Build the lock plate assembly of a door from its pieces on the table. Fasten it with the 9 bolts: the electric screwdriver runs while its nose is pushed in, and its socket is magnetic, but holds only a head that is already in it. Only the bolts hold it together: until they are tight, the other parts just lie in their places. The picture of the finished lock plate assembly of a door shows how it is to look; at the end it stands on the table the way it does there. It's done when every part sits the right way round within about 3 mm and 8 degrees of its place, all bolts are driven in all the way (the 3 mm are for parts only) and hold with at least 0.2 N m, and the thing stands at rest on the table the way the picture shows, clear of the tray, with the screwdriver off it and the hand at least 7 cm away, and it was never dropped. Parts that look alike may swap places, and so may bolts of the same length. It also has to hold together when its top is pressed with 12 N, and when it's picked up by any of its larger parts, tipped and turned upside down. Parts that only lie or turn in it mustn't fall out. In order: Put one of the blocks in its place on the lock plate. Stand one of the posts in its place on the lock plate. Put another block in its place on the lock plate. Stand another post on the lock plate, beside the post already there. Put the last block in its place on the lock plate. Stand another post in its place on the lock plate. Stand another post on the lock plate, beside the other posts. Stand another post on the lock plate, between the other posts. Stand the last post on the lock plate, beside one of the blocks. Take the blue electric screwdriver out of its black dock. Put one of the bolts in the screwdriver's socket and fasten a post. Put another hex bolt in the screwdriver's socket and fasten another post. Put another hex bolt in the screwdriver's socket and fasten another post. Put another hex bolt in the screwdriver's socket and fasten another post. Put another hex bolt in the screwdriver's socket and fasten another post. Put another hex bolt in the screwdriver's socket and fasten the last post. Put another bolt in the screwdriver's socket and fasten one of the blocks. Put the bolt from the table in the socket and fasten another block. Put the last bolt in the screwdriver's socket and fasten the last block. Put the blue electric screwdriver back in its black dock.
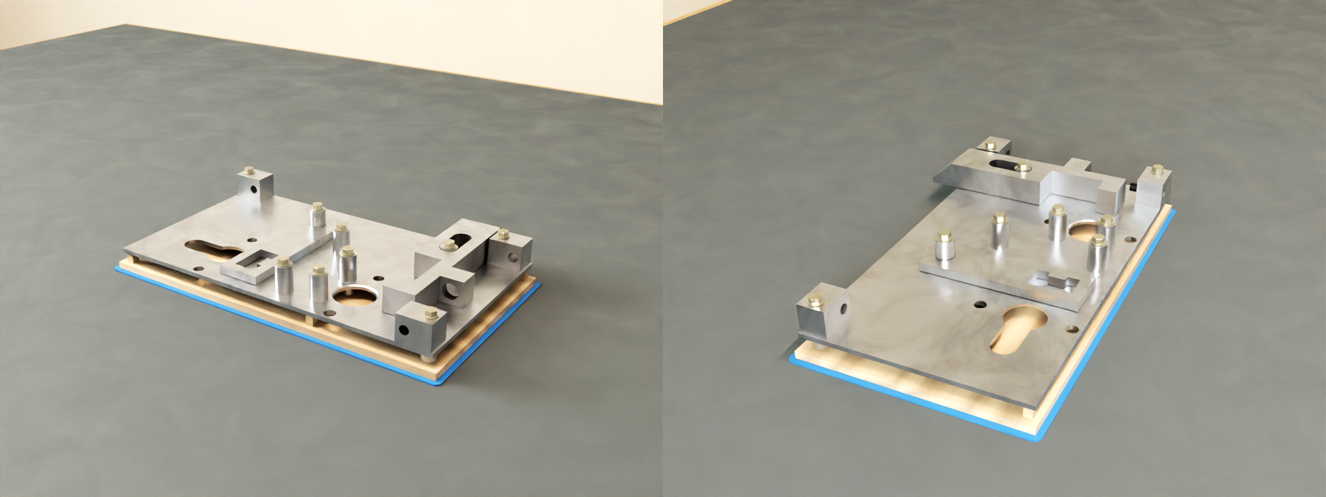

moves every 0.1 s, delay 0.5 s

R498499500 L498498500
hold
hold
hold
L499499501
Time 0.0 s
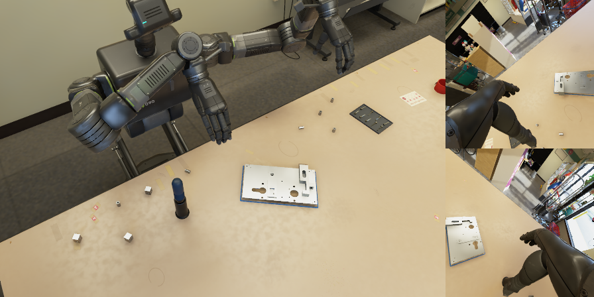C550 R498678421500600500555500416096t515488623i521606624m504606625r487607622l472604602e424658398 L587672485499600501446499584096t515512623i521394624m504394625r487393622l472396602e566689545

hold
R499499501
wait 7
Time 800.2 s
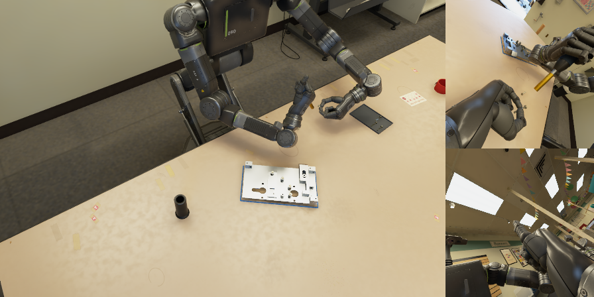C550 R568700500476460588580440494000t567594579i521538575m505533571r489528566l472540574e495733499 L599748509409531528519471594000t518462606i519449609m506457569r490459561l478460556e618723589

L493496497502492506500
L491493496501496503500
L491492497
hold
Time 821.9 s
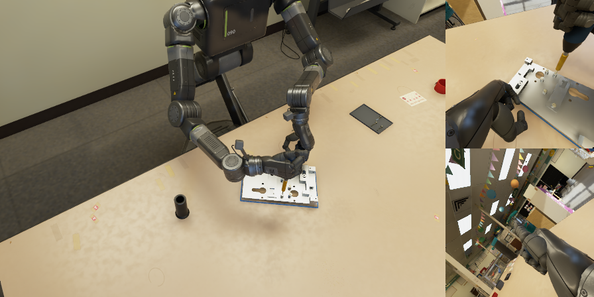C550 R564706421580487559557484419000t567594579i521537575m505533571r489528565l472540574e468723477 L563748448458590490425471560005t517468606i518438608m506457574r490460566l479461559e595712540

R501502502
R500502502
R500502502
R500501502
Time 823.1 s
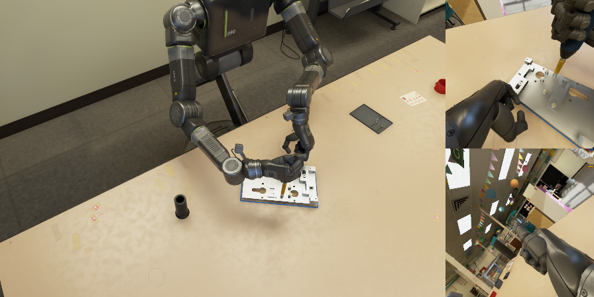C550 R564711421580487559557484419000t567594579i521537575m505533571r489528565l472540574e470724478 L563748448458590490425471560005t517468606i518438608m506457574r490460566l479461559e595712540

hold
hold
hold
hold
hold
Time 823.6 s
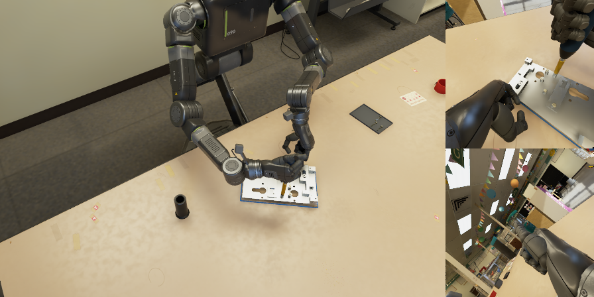C550 R564711421580488559557484419000t567594579i521537575m505533571r489528565l472540574e470724478 L563748448458590490425471560005t517468606i518438608m506457574r490460566l479461559e595712540

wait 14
R500500502
R500501502
R500503501
L500499501
R500503501
R500503501
R500504501
hold
R500503501
R500503501
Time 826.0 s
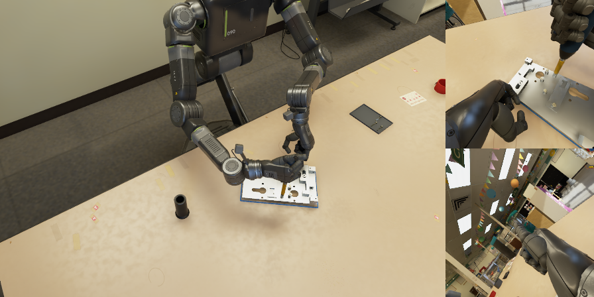C550 R564711422580488559557484419000t567594579i521537574m505533571r489528565l472540574e470724478 L563748448458590490425471560005t517468606i518438608m506457574r490460566l479461559e595712540

R500504501
hold
hold
hold
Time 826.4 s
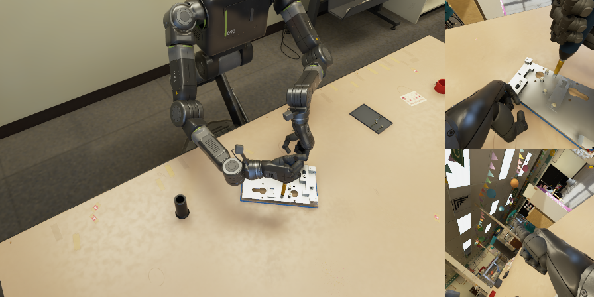C550 R564712422580488559557484419000t567594579i521537574m505533571r489528565l472540574e470724478 L563748448458590490425471560005t517468606i518438608m506457574r490460566l479461559e595712540

R500504501
hold
hold
R499503501
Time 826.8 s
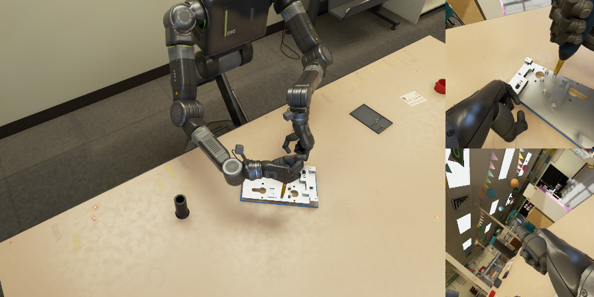C550 R565712422580488559557484419000t567594579i521537574m505533571r489528565l472540574e470724478 L563748448458590490425471560005t517468606i518438608m506457574r490460566l479461559e595712540

hold
hold
R500504501
hold
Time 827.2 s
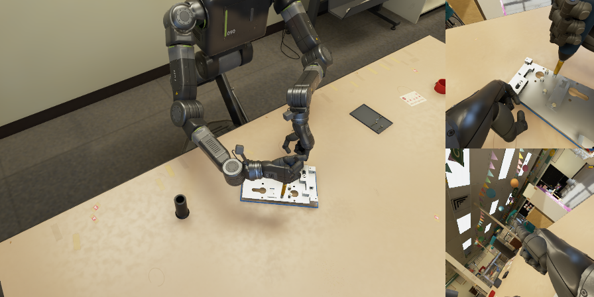C550 R565712422580488559557484419000t567594579i521537574m505533571r489528565l472540574e471724478 L563748448458590490425471560005t517468606i518438608m506457574r490460566l479461559e595712540

hold
hold
R499503501
R499504501
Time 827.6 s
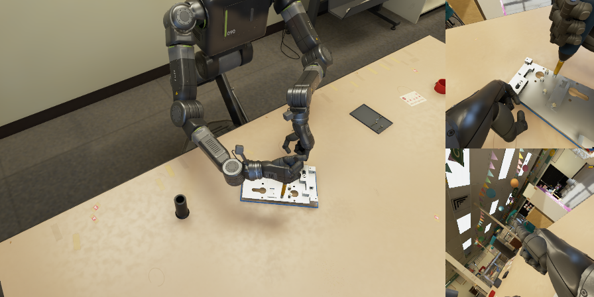C550 R565713422580488559557484419000t567594579i521537574m505533571r489528565l472540574e471724478 L563748448458590490425471560005t517468606i518438608m506457574r490460566l479461559e595712540

hold
hold
hold
R500504501
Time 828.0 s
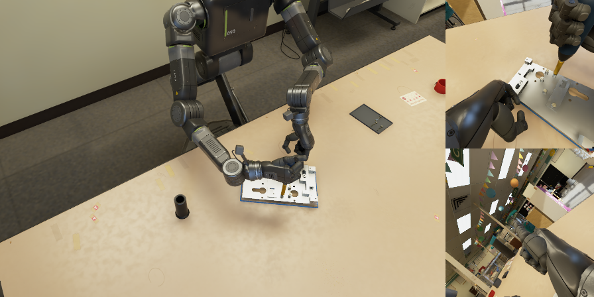C550 R565713422580488559557484419000t567594579i521537574m505533571r489528565l472540574e471724478 L563748448458590490425471560005t517468606i518438608m506457574r490460566l479461559e595712540

hold
hold
hold
R499504501
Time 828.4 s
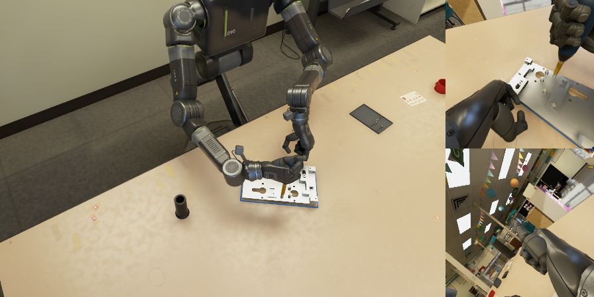C550 R565713422580488559557484419000t567594579i521537574m505533571r489528565l472540574e471724478 L563748448458590490425471560005t517468606i518438608m506457574r490460566l479461559e595712540

hold
Ri500500495m500502494r500502495
Rm500502493l500500497
hold
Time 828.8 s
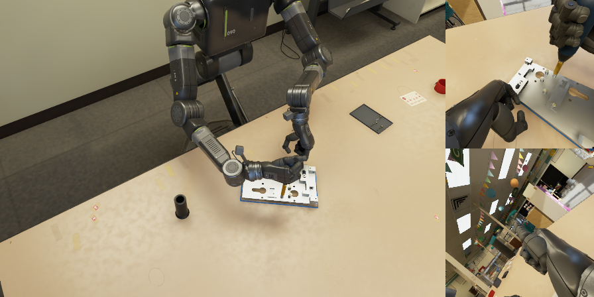C550 R565713422580488559557484419000t567594579i521537574m505533571r489528565l472540574e471724478 L563748448458590490425471560005t517468606i518438608m506457574r490460566l479461559e595712540

hold
Re543514523
R499502501
R499503501
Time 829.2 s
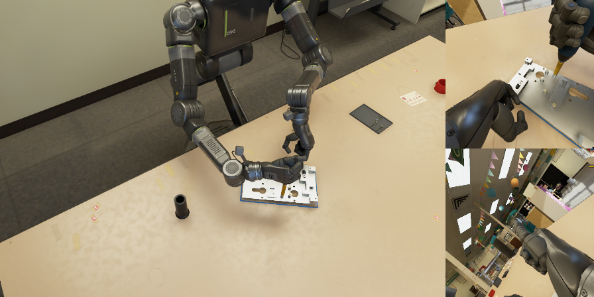C550 R565713422580489559557484420000t567594579i521537574m505532570r489528565l472540574e471724478 L563748448458590490425471560005t517468606i518438608m506457574r490460566l479461559e595712540

R500498502r499502494
R499494501i501500495l500500497
R499492501m500502493
R499489501
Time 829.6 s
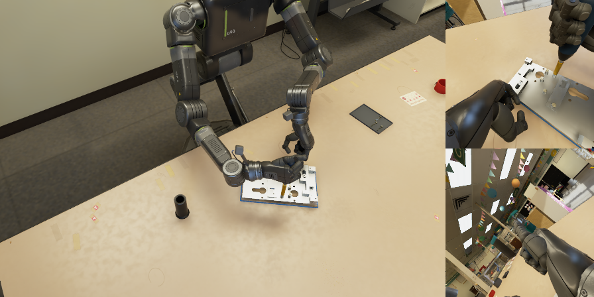C550 R564713422580488559557484419000t567594579i521536574m505532570r489527565l472540574e479727483 L563748448458590490425471560005t517468606i518438608m506457574r490460566l479461559e595712540

R500488501
hold
hold
hold
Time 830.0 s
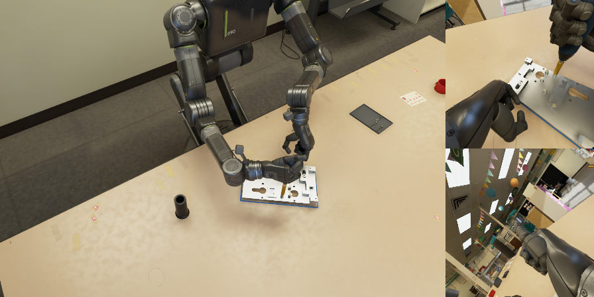C550 R564712422580488559557484419000t567594579i522536574m505532569r489527564l472539574e481727484 L563748448458590491425471560005t517468606i518438608m506457574r490460566l479461559e595712540

hold
hold
hold
hold
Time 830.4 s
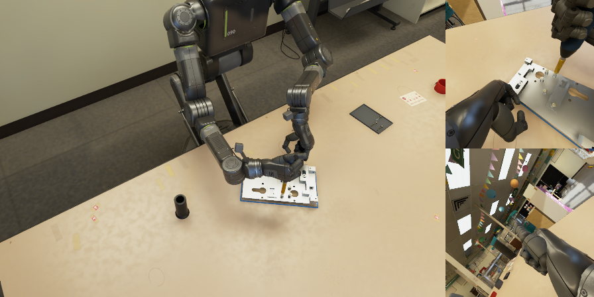C550 R564710421580487558557484419000t567594579i522536574m505532569r489527564l472539574e481727484 L563748448458590490425471560005t517468606i518438608m506457574r490460566l479461559e595712540

hold
hold
hold
R500498502
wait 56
R501497503 L501499502
R501494508499498500500 L508498506500501499500
R502491514499497499500 L517498512e515499509
R503486521498496498500e496506505 L526498517500501498500
R503483528498494497500e490506504 L532498519500502498500
R502481534498492495500e484505503 L538499523500502498500
R501481539499490494500 L544499525501503497500
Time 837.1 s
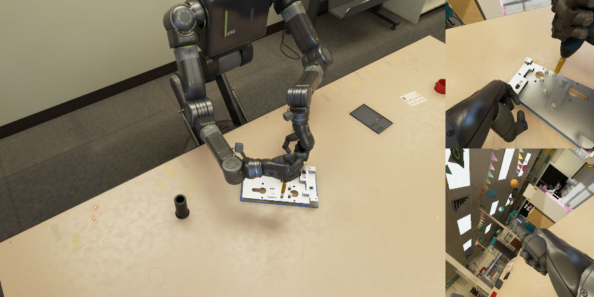C550 R564709422580487559557484419000t567594579i522536574m505532569r489527564l472539574e481728485 L564748449458590491425471560005t517468606i518438608m506457574r490460566l479461559e596712541

R501482543499487492500e497507508 L547499527501503496500
R501483544499485491500e498504505 L546498528501503496500
R499486541499484491500 L547499529501503496500
R496488537499484491500e501500501 L546499528500504495500
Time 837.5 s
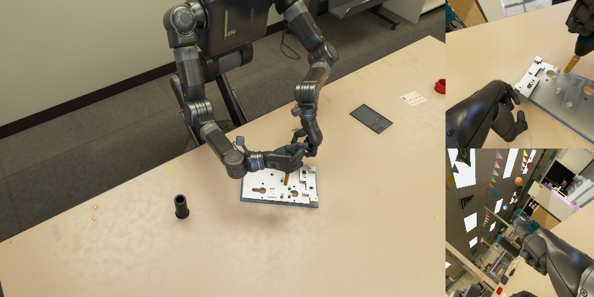C550 R565704431575485565562480424000t567594579i522536574m505532569r489527564l472539574e477730487 L575748455460591492426473562005t517468606i518438608m506457574r490460566l479461559e606712549

R495492533499484490500e502499498 L547500527500504495500
R494494528500484490500 L548499526501504495500
R494496524501484491500 L548500526501504494500
R495497524501484491500 L548502527501505493500e517488531
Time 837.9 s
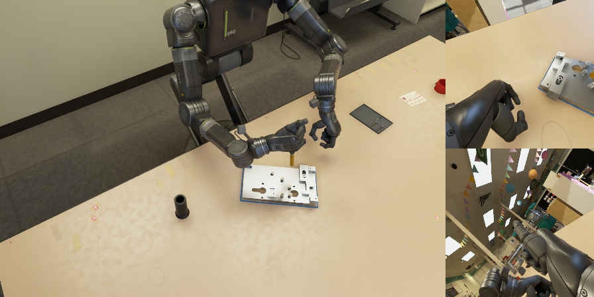C550 R565697449559478577572472437000t567594579i522536574m505532569r489527564l472539574e476733490 L595748467465594494427477564005t517468606i518438608m506457574r490460566l479461559e617711562

R496499524501483491500 L547503529501505493500
R497500524501483491500 L546502529500505492500
R499501523501484491500 L545502529500505492500
R500503523502484491500 L545502528500505491500
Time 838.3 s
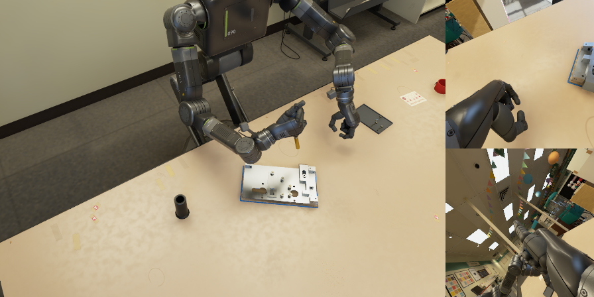C550 R562694463537471588580461454000t567594579i522536574m505532569r489527564l472539574e478733491 L615748478472596497430482569005t517468606i518438608m506457574r490460566l479461559e626708576

R503505526503484492500 L542505527500505491500
R506507530503484492500 L537508524500505491500
R510507534502487493500e519497510 L528513517500505492500e502495515
R512506535501490495500e512498507 L519518511500504493500
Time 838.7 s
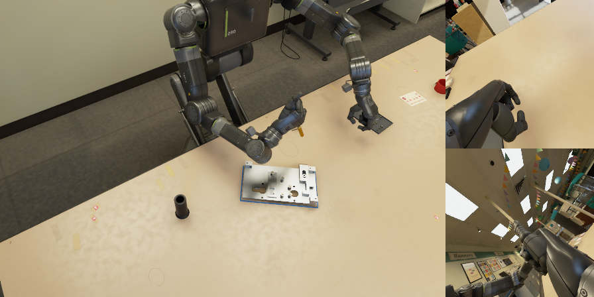C550 R560694473511465593583452472000t567594579i522536573m505532569r489527564l472539574e485733492 L636750489482598499433489574005t517468606i518438608m506457574r490460566l479461559e631703589

R511505532500494497500e505500504 L509519506
R510504527500497498500e502501503 L501516502
R508502522e500501501 L498509500
R506501517e498500499
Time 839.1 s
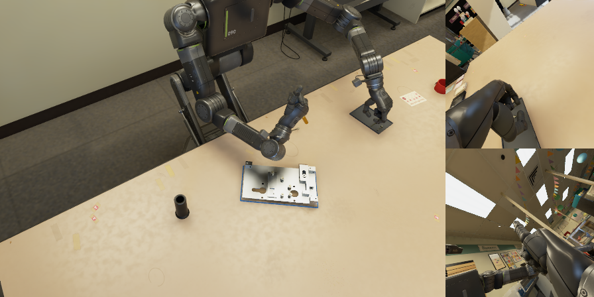C550 R562697484485461591581443489000t567594579i522536573m505531569r489527564l472539574e494732497 L654753500495600500438497578005t517468606i518438608m506457574r490460566l479461559e633700598

R502500510
hold
hold
R499498500
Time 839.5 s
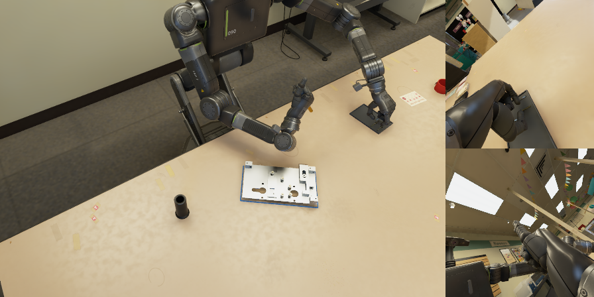C550 R566699496477460589580440494000t567594579i522536573m505531569r489527564l472539574e495732498 L658760502499600500440499580005t517468606i518438608m506457574r490460566l479461559e632702599

hold
hold
hold
R498499501500500499500
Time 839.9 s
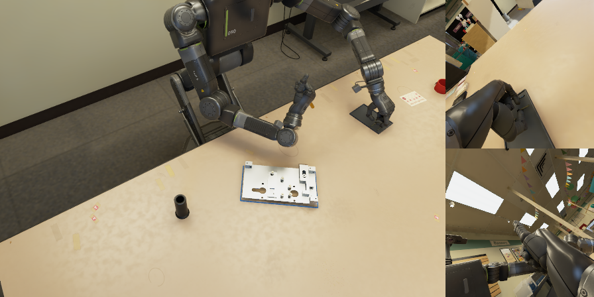C550 R568700500477461589580440494000t567594579i522536573m505531569r489527564l472539574e495733499 L658761502499600500440499580005t517468606i518438608m506457574r490460566l479461559e632702599

hold
hold
R499498500
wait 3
L499500500500501499500
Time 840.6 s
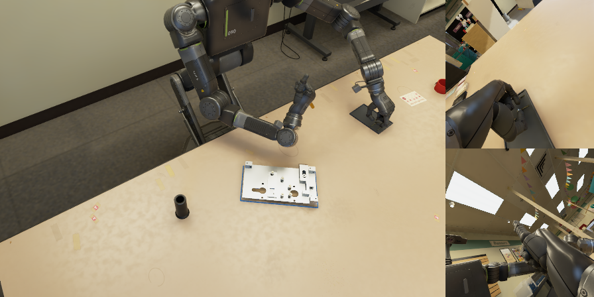C550 R568700500477460589580440494000t567594579i522536573m505531569r489527564l472539574e495733499 L658761502499600500440499580005t517468606i518438608m506457574r490460566l479461559e632702599

L499502499500504499500
L499505499500505500500
L500505500
L499504501
L498503500
L498503500
L499502501
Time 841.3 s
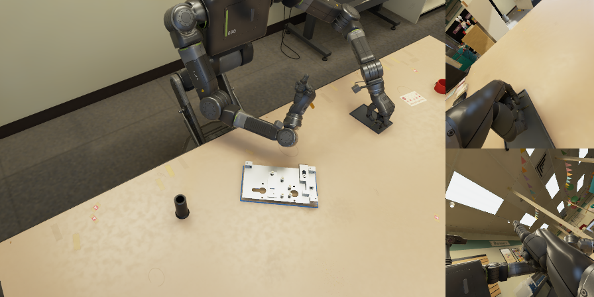C550 R568700500477460589580440494000t567594579i522536573m505531569r489527564l472539574e495733499 L658762502500600500443500582005t517468606i518438608m506457574r490460566l479461559e632702599

hold
L499501501
Lt500495500i500504500
hold
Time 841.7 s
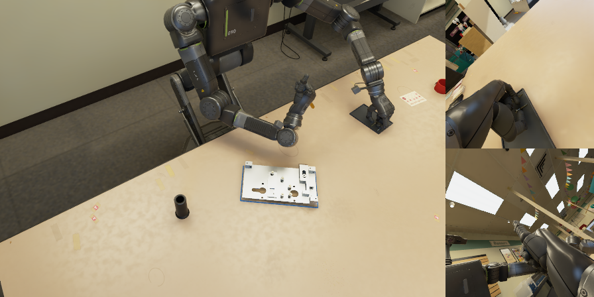C550 R568700500477460589580440494000t567594579i522536573m505531569r489527564l472539574e495733499 L658764502500600500444500583005t517468606i518439607m506457574r490460566l479461559e632703599

L499500501i500504501
Li500504501
Lt500499500i500504501
Lt500499500i501505500
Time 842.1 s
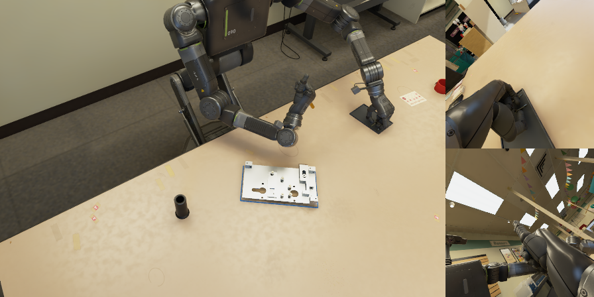C550 R568700500477460589580440494000t567594579i522536573m505531569r489527564l472539574e495733499 L658764502500600500444500583004t517468606i518439607m506457574r490460566l479461559e632703599

Lt500498500i501504499
Lt500496500i500503500
L499500501t500500499i500501499
Lt500499498i500502498m500500498r500500498l500500499
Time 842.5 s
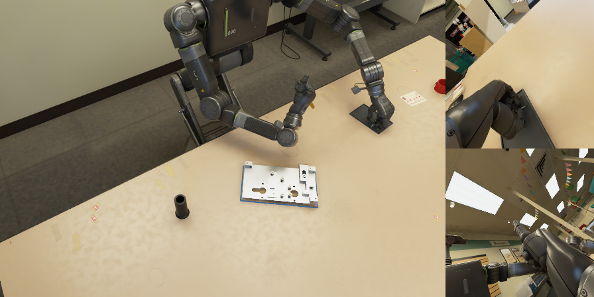C550 R568700500477460589580440494000t567594579i522536573m505531569r489527564l472539574e495733499 L658764501500600500444500583000t517463606i519444608m507457574r490460566l479461559e632703599

Lm500500497r500500497l500500497
L498499501t501497499i501503499m500500497
L498499501m500500497r500500497
Lm500500497r500499498l501499498
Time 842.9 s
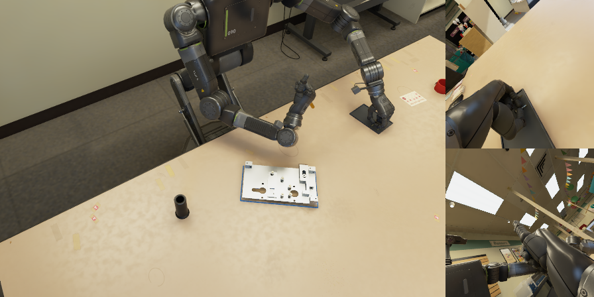C550 R568700500477460589580440494000t567594579i522536573m505531569r489527564l472539574e495733499 L658764502500600500444500583000t517461607i519447608m507457574r490460566l479461559e632703599

L499500500
Lt500498499r500499499
hold
hold
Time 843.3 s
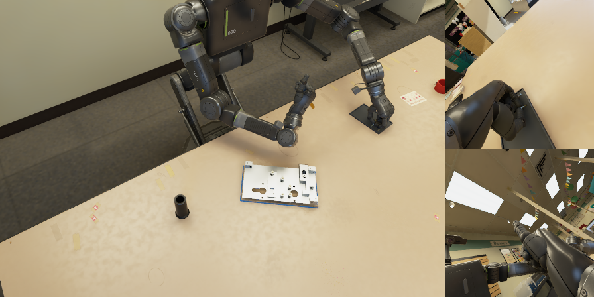C550 R568700500477460589580440494000t567594579i522536573m505531569r489527564l472539574e495733499 L658764502499600500444500583000t517462606i519448607m507457571r490460563l478461557e632703599

hold
Le482533500
Li500502499
L499499503
